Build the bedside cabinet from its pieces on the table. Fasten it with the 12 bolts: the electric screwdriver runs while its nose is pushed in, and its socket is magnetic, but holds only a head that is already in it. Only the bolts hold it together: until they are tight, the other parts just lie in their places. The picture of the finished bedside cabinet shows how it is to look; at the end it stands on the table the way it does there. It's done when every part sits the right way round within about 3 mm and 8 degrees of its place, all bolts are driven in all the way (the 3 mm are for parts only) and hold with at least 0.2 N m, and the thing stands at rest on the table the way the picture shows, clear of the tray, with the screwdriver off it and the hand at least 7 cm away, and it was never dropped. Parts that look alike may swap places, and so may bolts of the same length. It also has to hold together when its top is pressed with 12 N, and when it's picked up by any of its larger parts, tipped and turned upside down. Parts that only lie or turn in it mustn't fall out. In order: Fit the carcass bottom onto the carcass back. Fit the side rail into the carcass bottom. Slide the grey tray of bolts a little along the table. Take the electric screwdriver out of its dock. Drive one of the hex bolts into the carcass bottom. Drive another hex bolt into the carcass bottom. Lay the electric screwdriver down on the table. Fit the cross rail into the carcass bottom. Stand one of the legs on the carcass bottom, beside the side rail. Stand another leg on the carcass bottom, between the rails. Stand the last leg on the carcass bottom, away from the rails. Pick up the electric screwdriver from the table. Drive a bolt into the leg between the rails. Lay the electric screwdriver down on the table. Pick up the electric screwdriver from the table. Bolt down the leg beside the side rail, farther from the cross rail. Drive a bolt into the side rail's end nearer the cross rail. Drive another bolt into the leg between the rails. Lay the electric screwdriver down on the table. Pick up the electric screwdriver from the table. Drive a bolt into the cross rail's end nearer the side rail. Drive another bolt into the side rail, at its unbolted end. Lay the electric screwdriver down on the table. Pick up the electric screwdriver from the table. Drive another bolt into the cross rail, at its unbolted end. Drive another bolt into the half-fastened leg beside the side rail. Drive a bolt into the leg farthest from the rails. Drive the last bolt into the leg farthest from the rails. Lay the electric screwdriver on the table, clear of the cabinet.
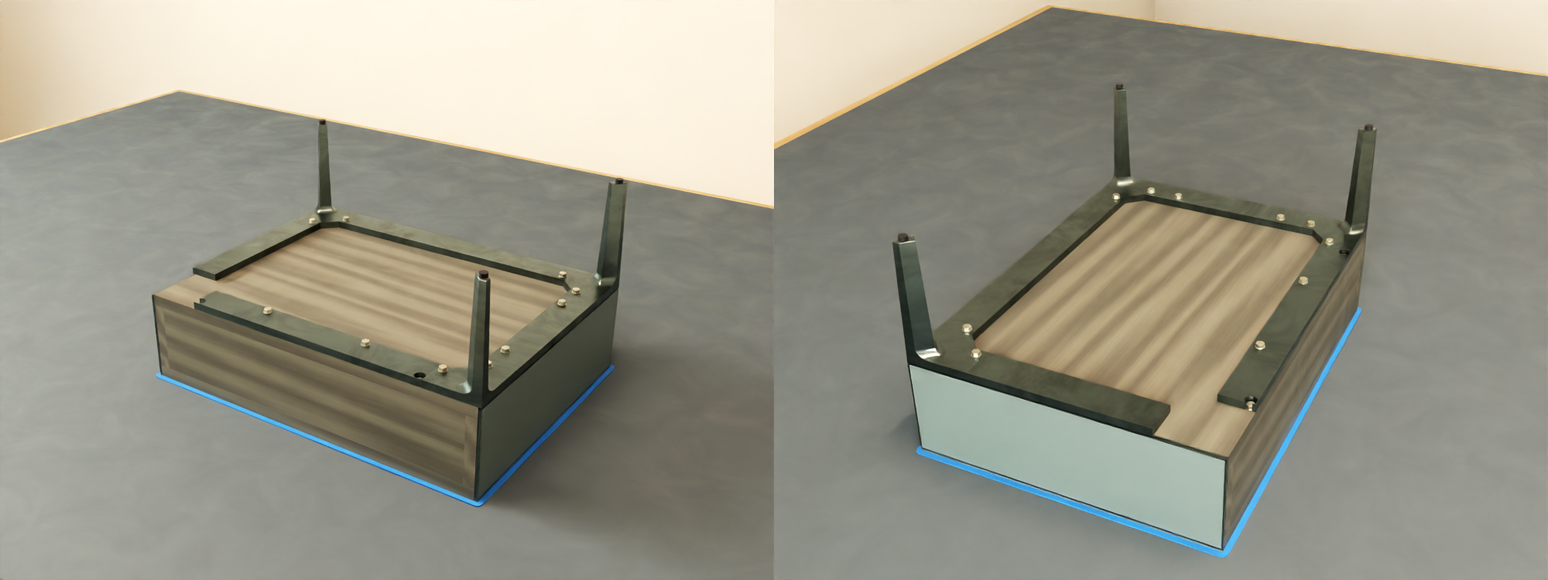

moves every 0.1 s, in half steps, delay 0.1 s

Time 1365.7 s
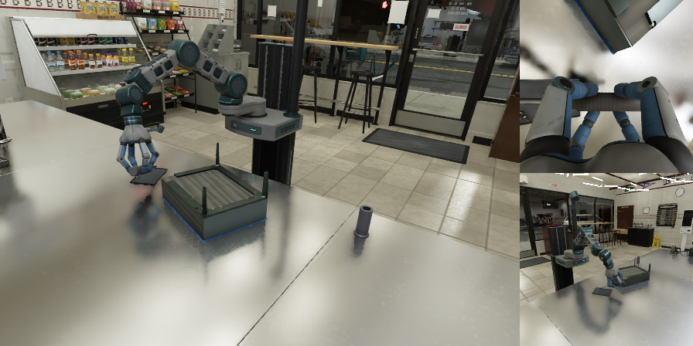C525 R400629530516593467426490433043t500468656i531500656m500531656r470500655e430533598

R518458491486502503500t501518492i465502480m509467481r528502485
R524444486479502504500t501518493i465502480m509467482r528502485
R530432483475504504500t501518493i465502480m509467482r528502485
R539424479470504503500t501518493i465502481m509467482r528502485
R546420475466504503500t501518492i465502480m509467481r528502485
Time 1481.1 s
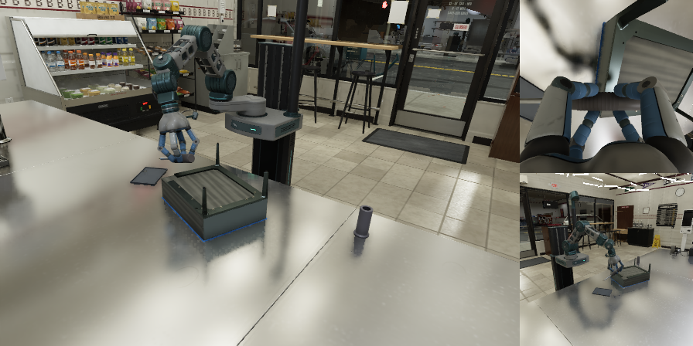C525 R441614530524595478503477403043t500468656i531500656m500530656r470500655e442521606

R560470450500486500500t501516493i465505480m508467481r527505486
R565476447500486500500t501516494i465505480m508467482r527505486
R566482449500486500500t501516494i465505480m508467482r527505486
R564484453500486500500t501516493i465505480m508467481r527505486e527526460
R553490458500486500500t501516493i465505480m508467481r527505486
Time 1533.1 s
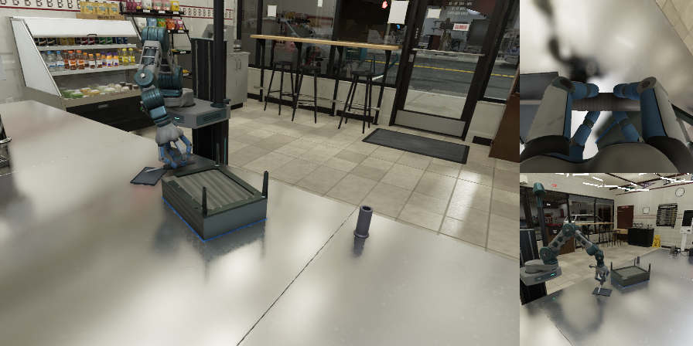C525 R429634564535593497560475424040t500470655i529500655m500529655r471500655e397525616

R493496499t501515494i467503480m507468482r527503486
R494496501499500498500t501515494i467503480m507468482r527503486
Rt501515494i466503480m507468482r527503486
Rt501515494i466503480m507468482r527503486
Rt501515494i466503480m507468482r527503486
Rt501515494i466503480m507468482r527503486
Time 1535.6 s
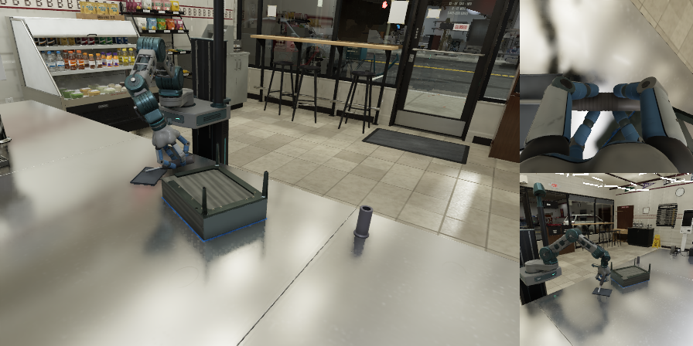C525 R428634564537591516565487425040t500470655i529500655m500529655r471500655e394534609

Rt501515494i466503480m507468482r527503486
Rt501515494i466502480m507468482r527503486
R500498500499500498500t501515494i466502480m507468482r527503486
Rt501515494i466502480m507468482r527503486
Rt501515494i466502480m507468482r527503486
Rt501515494i466502480m507468482r527503486
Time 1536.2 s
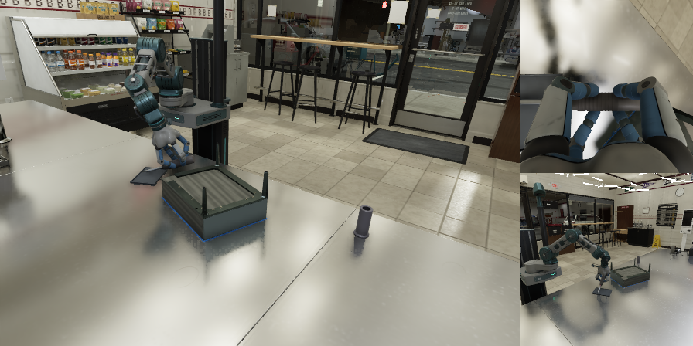C525 R428634564538591516565486425040t500470655i529500655m500529655r471500655e394534609

Rt501515494i466502480m507468482r527503486
Rt501515494i466502480m507468482r527503486
Rt501515494i466502480m507468482r527503486
R500498500497502499500t501515494i466502480m507468482r527503486
R498496501491504500500t501515494i466502480m507468482r527503486
R498496501482506500500t501515494i466502480m507468482r527503486
R498496501480508501500t501515494i466502480m507468482r527503486
R499498503480508501500t501515494i466502480m507468482r527503486
R499498503480508501500t501515494i466502480m507468482r527503486e513468527
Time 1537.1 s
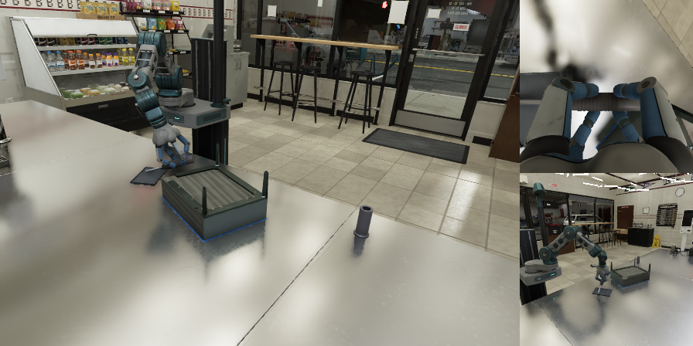C525 R427634563537593503561478424040t500470655i529500655m500529655r471500655e395526615

R499496503483506502500t501515494i466502480m507468482r527503486
R498498501489504501500t501515494i466502480m507468482r527503486
Rt501515494i466502480m507468482r527502486
Rt501515494i466502480m507468482r527502486
R500498500501500502500t501515494i466502480m507468482r527502486
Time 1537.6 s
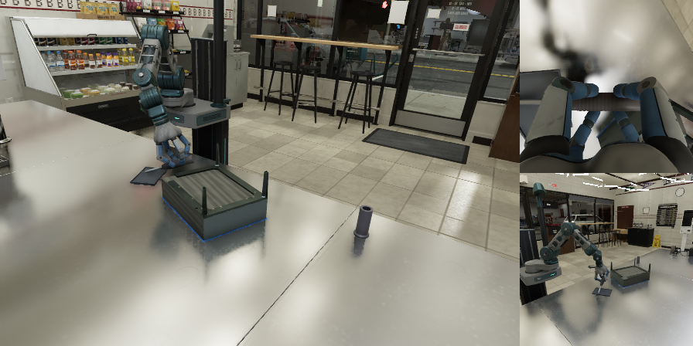C525 R427634563537593492558470425040t500470655i529500655m500529655r471500655e397523618

Rt501515494i466502480m507468482r527502486
Rt501515494i466502480m507468482r527502486
Rt501515494i466502480m507468482r527502486
Rt501515494i466502480m507468482r527502486
Rt501515494i466502480m507468482r527502486
Rt501515494i466502480m507468482r527502486
Rt501515494i466502480m507468482r527502486
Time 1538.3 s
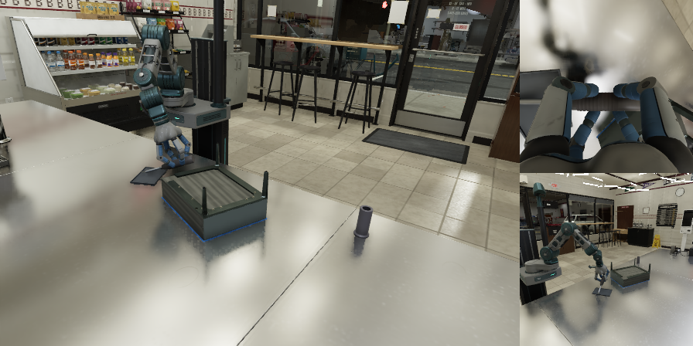C525 R427634563536593492559471425040t500470655i529500655m500529655r471500655e397523618

Rt501516494i466502480m507468482r527502486
Rt501516494i466502480m507468482r527502486
Rt501515494i466502480m507468482r527502486
R499498503494502501500t501515494i466502480m507468482r527502486
R498498505485504501500t501516494i466502480m507468482r527502486
R499498507480506501500t501516494i466502480m507468482r527502486
R498498505479508502500t501515494i466502480m507468482r527502486
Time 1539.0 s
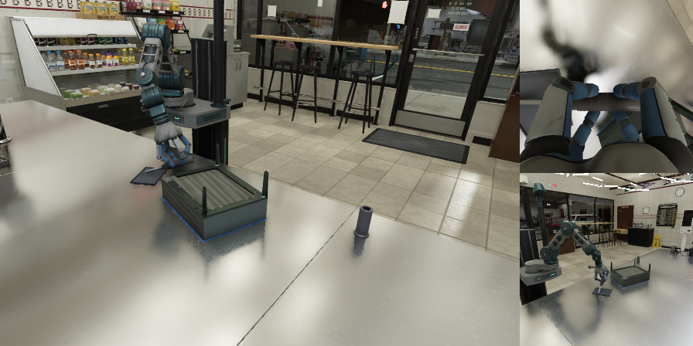C525 R427634563536592485557466426040t500470655i529500655m500529655r471500655e398520621

R497500504481508503500t501515493i466502480m507468481r527502486
R497500504481508503500t501516493i466502480m507468481r527502486
R499498503487506500500t501516493i466502480m507468481r527502486
Rt501515494i466502480m507468482r527502486
Rt501515494i466502480m507468482r527502486
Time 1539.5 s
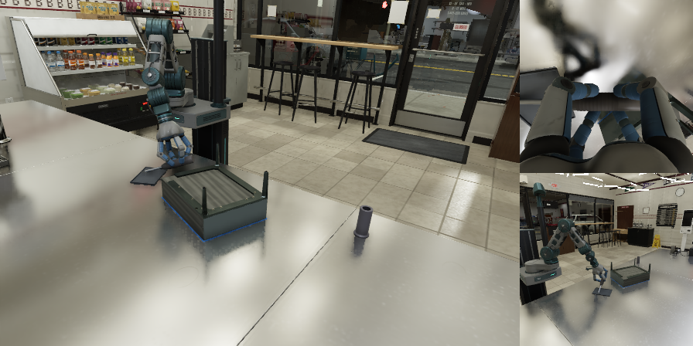C525 R427634564533589469554455428040t500470655i529500655m500529655r471500655e399517625

Rt501515494i466502480m507468482r527502486
Rt501515494i466502480m507468482r527502486
Rt501516494i466502480m507468482r527502486
Rt501516494i466502480m507468482r527502486
Rt501516493i466502480m507468482r527502486
Rt501516493i466502480m507468482r527502486
Rt501516493i466502480m507468482r527502486
Rt501516493i466502480m507468482r527502486
Rt501516493i466502480m507468482r527502486
Rt501516493i466502480m507468482r527502486
R503496501t501516493i466502480m507468482r527502486
R508492503500498500500t501516493i466502480m507468482r527502486
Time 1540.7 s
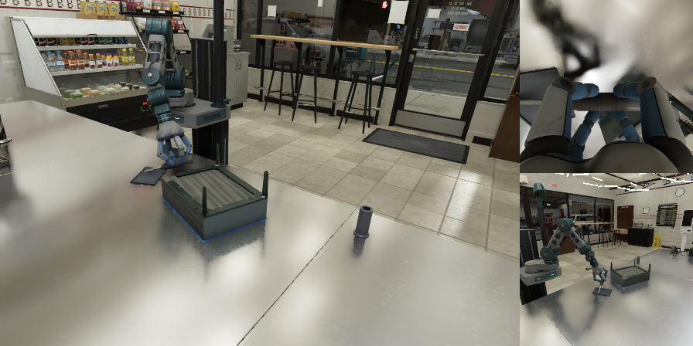C525 R427634564533589469553455428040t500470655i529500655m500529655r471500655e400517625

R511488504t501516493i466502480m507468482r527502486
R514486502499500503500t501516493i467502480m507468482r527502486
R517484498t501516493i467502480m507468482r527502486
R521482498500500504500t501516493i467502480m507468482r527502486
R519486497t501516493i467502480m507468482r527502486
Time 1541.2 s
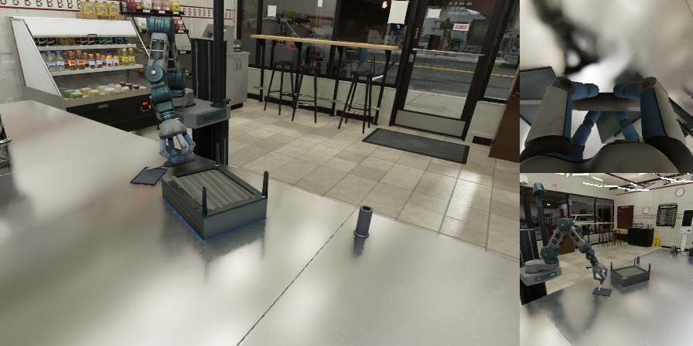C525 R430631564532589469554456429040t500470655i529500655m500529655r471500655e402516627

R517490498500500504500t501516493i467502480m507468482r527502486
R513494498t501516493i467502480m507468482r527502486
R508496498t501516493i467502480m507468482r527502486
Rt501516493i467502480m507468482r527502486
Rt501516493i467502480m507468482r527502486
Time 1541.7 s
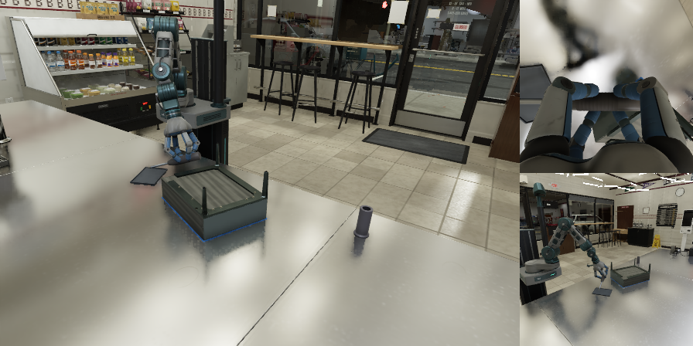C525 R434629563529590469555458428040t500470655i529500655m500529655r471500655e406515628

Rt501516493i467502480m507468482r527502486
Rt501516493i467502480m507468482r527502486
Rt501516493i467502480m507468482r527502486
Rt501516493i467502480m507468482r527502486
Rt501516493i467502480m507468482r527502486
Rt501516493i467502480m507468482r527502486
Rt501516493i467502480m507468482r527502486
Rt501516493i467502480m507468482r527502486
Rt501516493i467502480m507468482r527502486
Rt501516493i467502480m507468482r527502486
Rt501516493i467502480m507468482r527502486
Rt501516493i467502480m507468482r527502486
Rt501516493i467502480m507468482r527502486
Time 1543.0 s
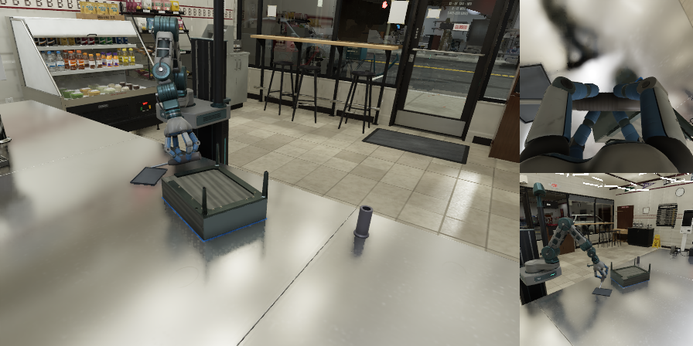C525 R434629563529590469555457428040t500470655i529500655m500529655r471500655e406515628

Rt501516493i467502480m507468482r527502486
Rt501516493i467502480m507468482r527502486
Rt501516493i467502480m507468482r527502486
Rt501516493i467502480m507468482r527502486
R503492501499502498500t501516493i467502480m507468482r527502486
R506484499496506496500t501516493i467502480m507468482r526502486
R513474494489510487500t501516493i467502480m507468482r526502486
R520464490485516478500t501516493i467502480m507468482r527502486
